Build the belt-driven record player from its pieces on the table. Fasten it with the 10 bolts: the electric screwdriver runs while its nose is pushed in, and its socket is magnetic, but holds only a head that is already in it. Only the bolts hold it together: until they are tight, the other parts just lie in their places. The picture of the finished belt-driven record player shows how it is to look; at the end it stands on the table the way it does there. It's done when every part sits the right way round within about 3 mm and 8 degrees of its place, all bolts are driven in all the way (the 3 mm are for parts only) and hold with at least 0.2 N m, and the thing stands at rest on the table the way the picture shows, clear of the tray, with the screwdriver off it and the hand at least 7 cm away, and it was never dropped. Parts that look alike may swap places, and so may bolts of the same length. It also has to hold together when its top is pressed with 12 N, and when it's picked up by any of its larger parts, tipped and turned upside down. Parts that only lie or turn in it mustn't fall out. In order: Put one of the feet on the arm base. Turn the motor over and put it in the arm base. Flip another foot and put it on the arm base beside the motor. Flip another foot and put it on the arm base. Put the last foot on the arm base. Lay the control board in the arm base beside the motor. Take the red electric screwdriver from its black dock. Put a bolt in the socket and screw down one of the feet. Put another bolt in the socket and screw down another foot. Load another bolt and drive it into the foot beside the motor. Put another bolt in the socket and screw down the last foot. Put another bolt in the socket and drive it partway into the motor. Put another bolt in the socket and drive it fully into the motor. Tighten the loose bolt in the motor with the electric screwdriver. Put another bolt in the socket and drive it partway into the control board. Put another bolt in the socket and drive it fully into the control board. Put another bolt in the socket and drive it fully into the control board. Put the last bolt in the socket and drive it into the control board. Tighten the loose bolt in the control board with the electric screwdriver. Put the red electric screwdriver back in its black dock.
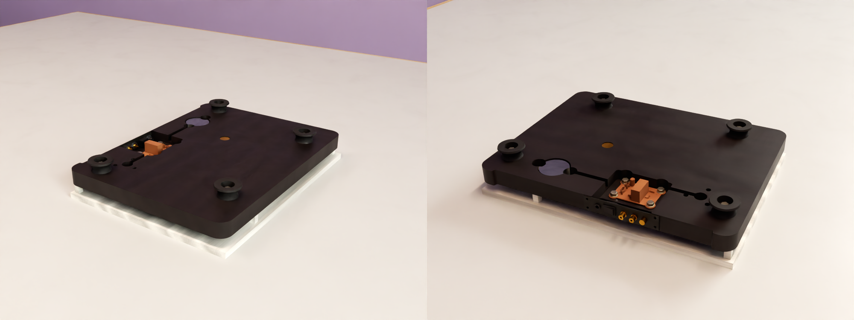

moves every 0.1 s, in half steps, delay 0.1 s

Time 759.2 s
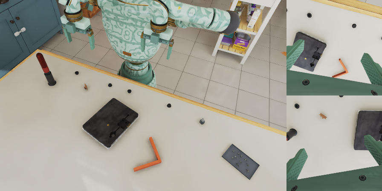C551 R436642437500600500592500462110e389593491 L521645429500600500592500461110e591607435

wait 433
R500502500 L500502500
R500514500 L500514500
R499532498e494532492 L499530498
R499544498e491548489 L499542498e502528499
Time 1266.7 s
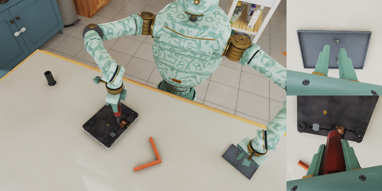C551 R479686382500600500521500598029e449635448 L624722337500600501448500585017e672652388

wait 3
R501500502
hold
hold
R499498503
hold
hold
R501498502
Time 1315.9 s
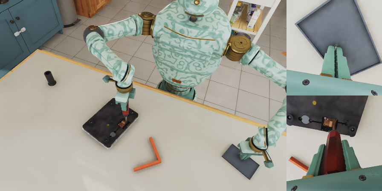C551 R488688386500600500521500598029e449637447 L630728344499600500400499502002e679658396

hold
hold
hold
R498508501
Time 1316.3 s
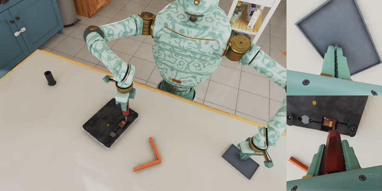C551 R488688386500600500521500598029e449637447 L630728344499600501400499502002e679658396

hold
hold
hold
hold
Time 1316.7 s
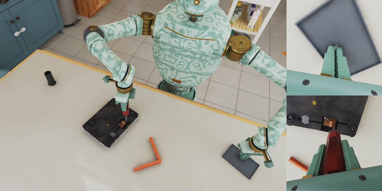C551 R488688386500600500521500598029e449637447 L630728344499600501400499502002e679658396

hold
L498488501
L496472502
R498508501 L480452504501504502500
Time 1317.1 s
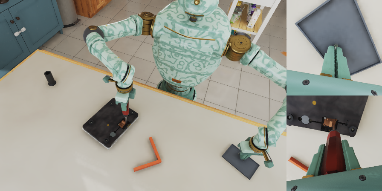C551 R488688386500600500521500598029e449637447 L630727344499600500400499502002e679657396

L461438505502512504500
L433446510504524509500
L410466518506534515500
L396482521505540517500
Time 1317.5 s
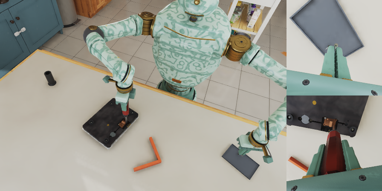C551 R488688386500600500521500598029e449637447 L619715346494600503401494515002e675656392

L391490519501542519500
L390494517500542522500
L390494517500542522500e449512465
L388496518500542522500
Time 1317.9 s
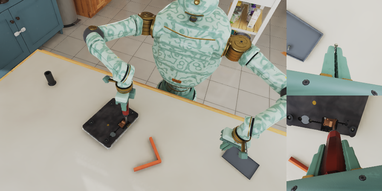C551 R488688386500600500521500598029e449637447 L593713350480598509415479548002e665659384

L392496521498540522500
L394498520495540524500
L392498521493540525500
L392498521493540525500
